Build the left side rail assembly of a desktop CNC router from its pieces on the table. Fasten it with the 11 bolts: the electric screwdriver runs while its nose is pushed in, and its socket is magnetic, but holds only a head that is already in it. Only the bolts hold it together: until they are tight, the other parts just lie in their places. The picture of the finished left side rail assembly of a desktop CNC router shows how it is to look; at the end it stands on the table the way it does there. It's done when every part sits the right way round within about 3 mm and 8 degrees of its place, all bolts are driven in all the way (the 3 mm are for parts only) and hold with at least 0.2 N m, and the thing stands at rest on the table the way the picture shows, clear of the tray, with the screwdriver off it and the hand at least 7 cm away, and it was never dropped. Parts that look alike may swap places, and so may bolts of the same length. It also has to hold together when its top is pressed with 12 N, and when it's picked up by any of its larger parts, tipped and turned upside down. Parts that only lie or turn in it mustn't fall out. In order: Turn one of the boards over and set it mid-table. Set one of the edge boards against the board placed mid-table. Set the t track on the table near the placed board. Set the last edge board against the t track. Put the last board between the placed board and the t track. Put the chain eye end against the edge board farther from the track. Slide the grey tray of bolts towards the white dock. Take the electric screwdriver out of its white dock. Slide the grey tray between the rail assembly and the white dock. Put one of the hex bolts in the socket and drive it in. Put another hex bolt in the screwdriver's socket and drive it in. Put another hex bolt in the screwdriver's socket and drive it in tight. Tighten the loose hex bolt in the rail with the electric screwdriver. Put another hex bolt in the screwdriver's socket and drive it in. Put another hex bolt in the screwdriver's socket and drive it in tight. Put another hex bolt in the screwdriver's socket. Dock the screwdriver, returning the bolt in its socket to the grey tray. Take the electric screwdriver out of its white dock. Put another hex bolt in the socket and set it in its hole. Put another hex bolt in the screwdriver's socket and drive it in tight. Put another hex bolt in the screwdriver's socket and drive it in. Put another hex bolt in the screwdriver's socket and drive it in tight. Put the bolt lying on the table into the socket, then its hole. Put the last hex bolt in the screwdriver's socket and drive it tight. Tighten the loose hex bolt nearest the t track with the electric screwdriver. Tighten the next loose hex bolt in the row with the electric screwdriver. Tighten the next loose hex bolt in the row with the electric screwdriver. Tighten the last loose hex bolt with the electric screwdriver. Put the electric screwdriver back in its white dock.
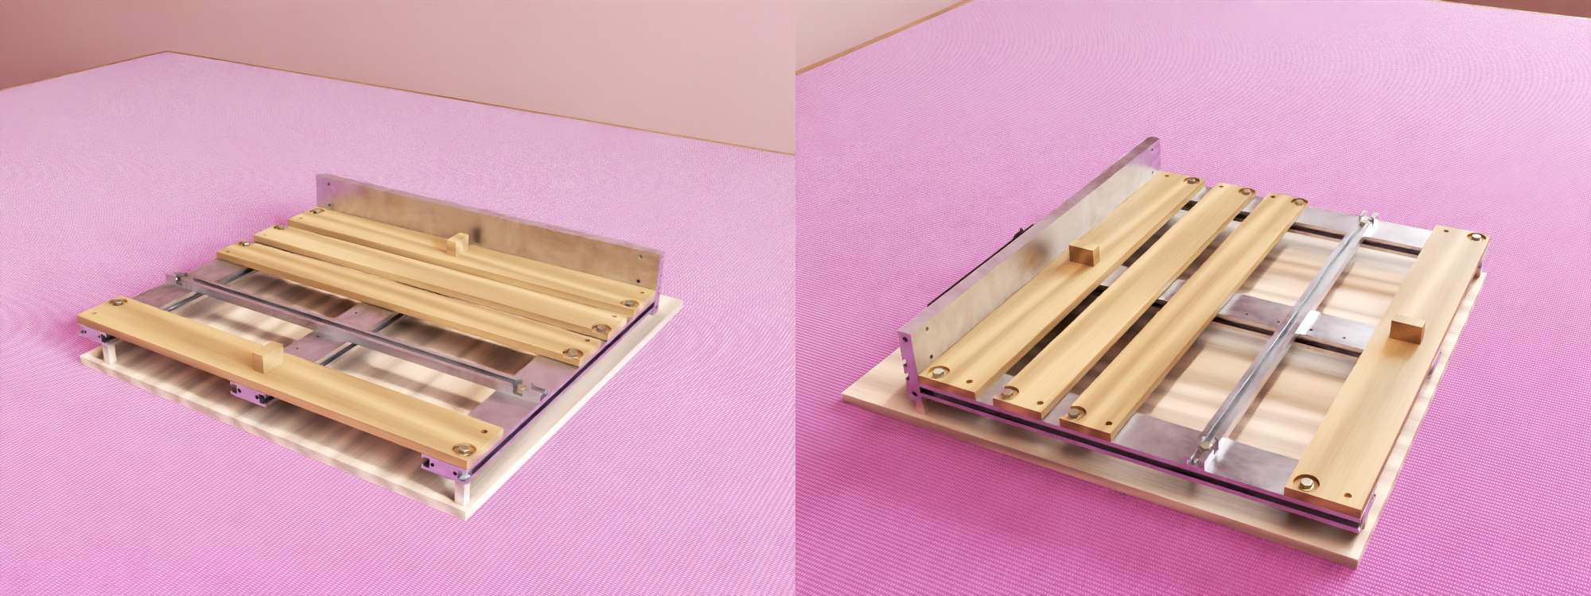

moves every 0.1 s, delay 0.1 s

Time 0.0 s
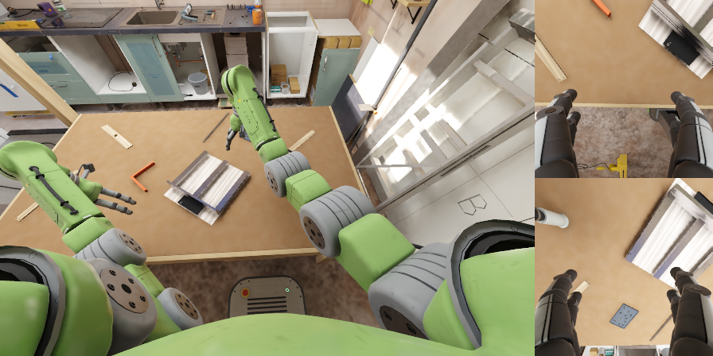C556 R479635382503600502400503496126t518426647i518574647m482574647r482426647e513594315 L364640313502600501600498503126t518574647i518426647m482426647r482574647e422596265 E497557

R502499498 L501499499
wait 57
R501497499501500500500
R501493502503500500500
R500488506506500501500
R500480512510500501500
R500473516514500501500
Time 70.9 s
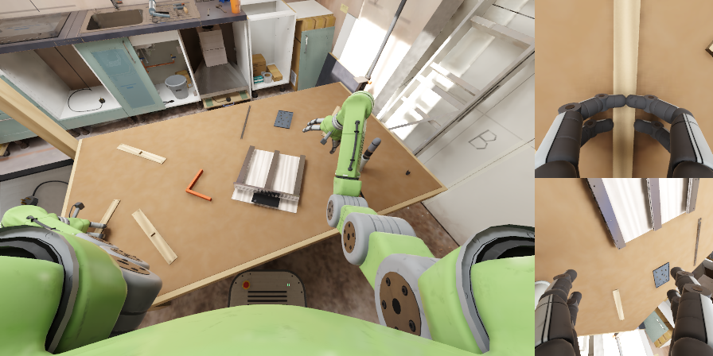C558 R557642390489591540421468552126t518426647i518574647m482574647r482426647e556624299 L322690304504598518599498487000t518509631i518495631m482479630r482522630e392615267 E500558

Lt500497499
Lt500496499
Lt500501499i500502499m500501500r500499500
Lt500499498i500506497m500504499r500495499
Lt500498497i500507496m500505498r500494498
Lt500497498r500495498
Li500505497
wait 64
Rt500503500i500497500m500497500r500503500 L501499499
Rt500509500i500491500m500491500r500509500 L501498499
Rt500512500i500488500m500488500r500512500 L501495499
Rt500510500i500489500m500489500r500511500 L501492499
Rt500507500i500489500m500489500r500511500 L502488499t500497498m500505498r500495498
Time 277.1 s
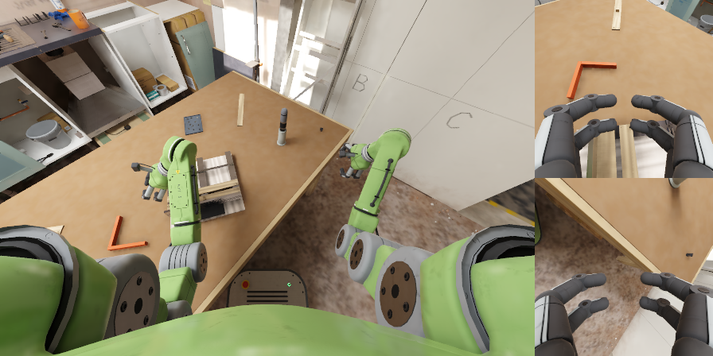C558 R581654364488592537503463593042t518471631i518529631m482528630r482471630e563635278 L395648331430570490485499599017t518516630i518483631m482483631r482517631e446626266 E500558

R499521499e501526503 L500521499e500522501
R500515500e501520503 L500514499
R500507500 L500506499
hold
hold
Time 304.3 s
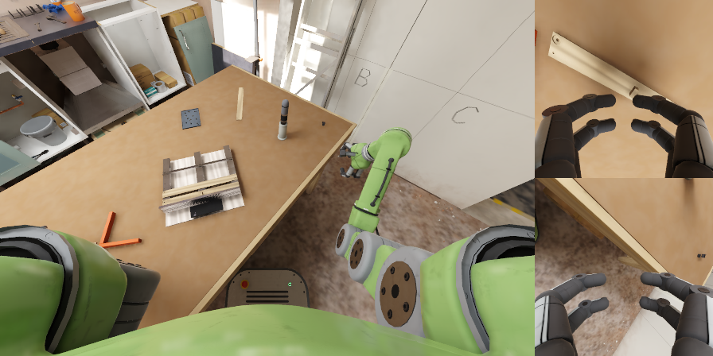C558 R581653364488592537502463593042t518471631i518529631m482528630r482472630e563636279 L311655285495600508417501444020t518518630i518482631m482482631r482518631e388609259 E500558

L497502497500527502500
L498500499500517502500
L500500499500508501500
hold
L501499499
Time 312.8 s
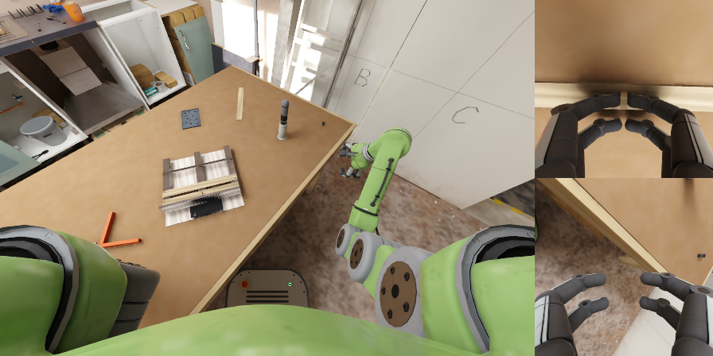C558 R581653364488592537502463593042t518471631i518529631m482528630r482472630e563636279 L309667285497599510401499484005t518510631i518489631m482491631r482509631e385609259 E500558

Lt500498499i500505498m500503498r500497498
Lt500495497i500509495m500506495r500494495
Lt500493496i500511494m500509494r500491494
L501499500
Li500510494
Lt500493497i500510495
L501499499
hold
Lt500494496i500511494
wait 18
L501497499
L501494499
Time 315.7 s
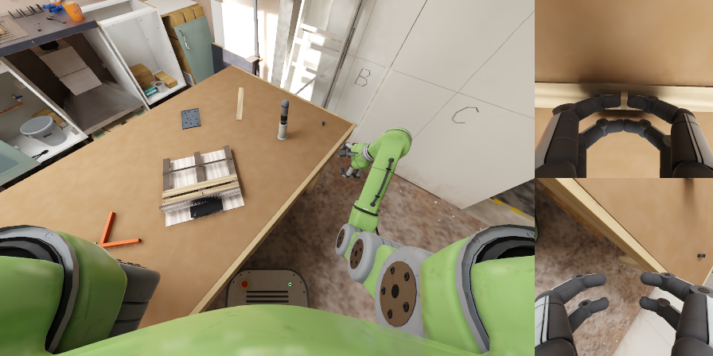C558 R581653364488592537502463593042t518471631i518529631m482528630r482472630e563636279 L310667285497599511401499484003t518509630i518490630m482494629r482506629e385609259 E500558

L501491499
L500488499
L500486500e498500501
L502486501
L506485504
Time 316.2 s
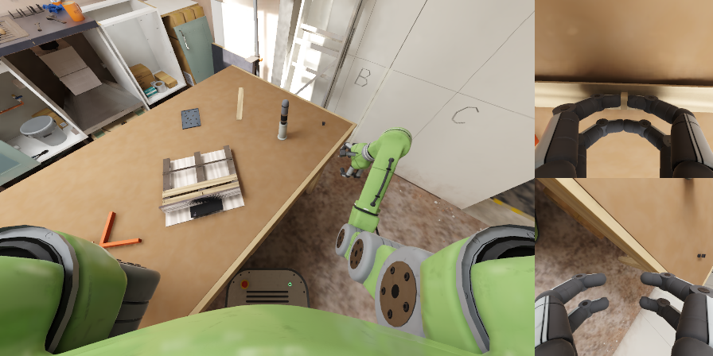C557 R581653364488592537503463593042t518471631i518529631m482528630r482472630e563636279 L310662285497599511401498484003t518509630i518490630m482494629r482506629e385609259 E500558

L510482508
L518482515
L524480522500499500500
L530480527
L533480528500499499500
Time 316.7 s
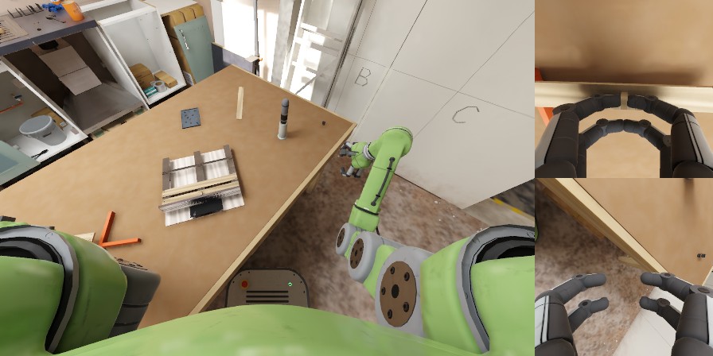C557 R581652364488592537503463593042t518471631i518529631m482528630r482472630e564635279 L317652292496599511401498484003t518509630i518490630m482494629r482506629e390610262 E500558

L534481529500499499500
L534482530500499499500
L534486532500499499500
L535491535500499499500
L537496536500499499500
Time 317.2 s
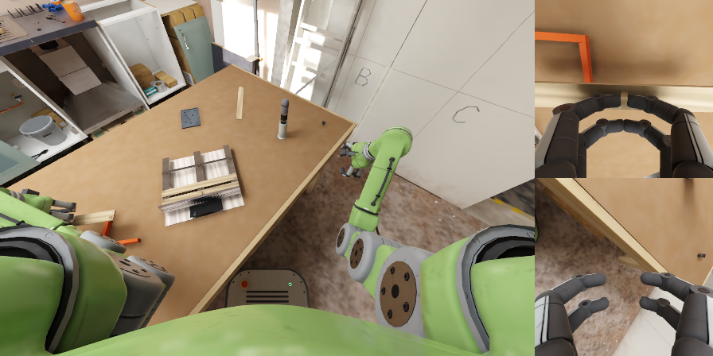C558 R581652364488592537502463593042t518471631i518529631m482528630r482472630e563635279 L334643308495599510402497482003t518509630i518491630m482494629r482506629e401610268 E500558

L538499535500499499500
L538499535501499499500e521496511
L538499536501499499500
L538499536500499499500
L538499536500499499500
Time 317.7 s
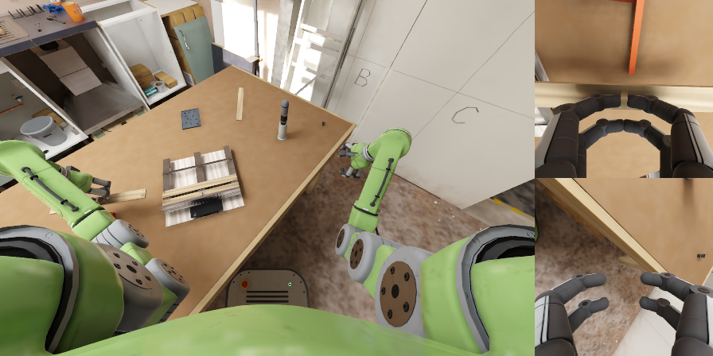C558 R581653364488592537502463593042t518471631i518529631m482528630r482472630e563636279 L354643328495599510402498480003t518509630i518491630m482494629r482506629e412611274 E500558

L536498536501498499500
L535499534
L535499533
L536500534500499500500
L537501533
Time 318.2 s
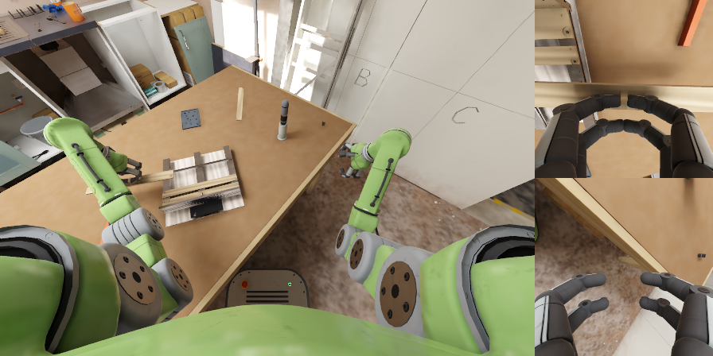C558 R581653364488592537502463593042t518471631i518529631m482528630r482472630e563636278 L374643347496599510403498478003t518509630i518491630m482494629r482506629e420610281 E500558

L538501533501499500500
L537501533501499500500
L536501534500499499500
L535502535501499499500
L535504535501499500500
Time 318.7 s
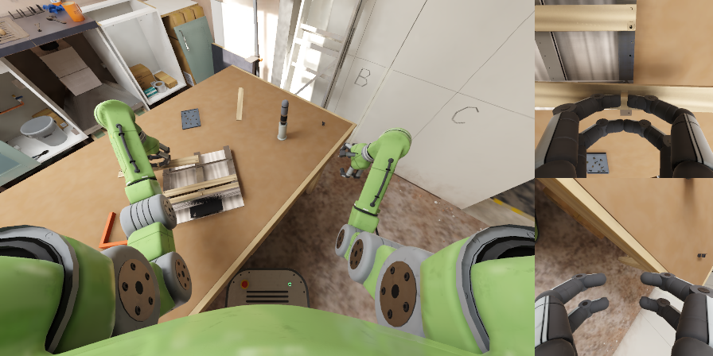C558 R580653364488592537503463593042t518471631i518529631m482528630r482472630e563636278 L394644366496599509403498475003t518509630i518491630m482494629r482506629e427608291 E500558

L536506534501499500500
L535507532501499500500e513497523
L531509529501499500500
L526511526501499500500
L518513518
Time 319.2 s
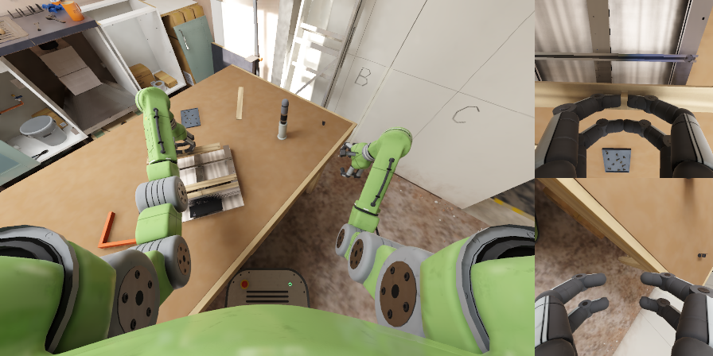C558 R580653364488592537503463593042t518471631i518529631m482528630r482471630e563636279 L412648384496599509404499473003t518509630i518491630m482494629r482506629e434604303 E500558

L511514509
L505510502
L502506499
hold
hold
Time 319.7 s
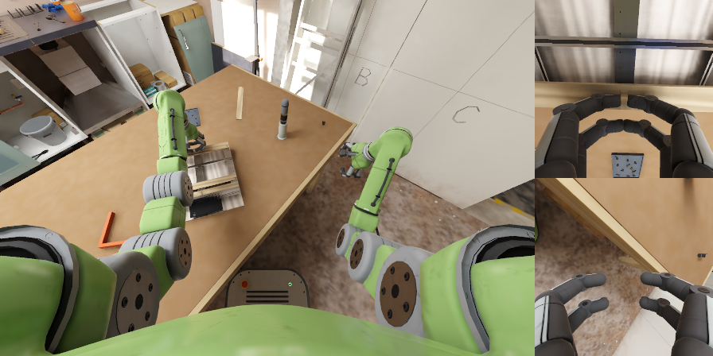C558 R580652364488592537503463593042t518471631i518529631m482528630r482472630e563636279 L418654390496599510404499473003t518509630i518491630m482494629r482506629e436604306 E500558

hold
hold
hold
hold
hold
hold
hold
hold
hold
hold
hold
hold
hold
hold
hold
hold
hold
hold
hold
hold
Li500510495
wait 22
L500500499
L500501499
L500502499
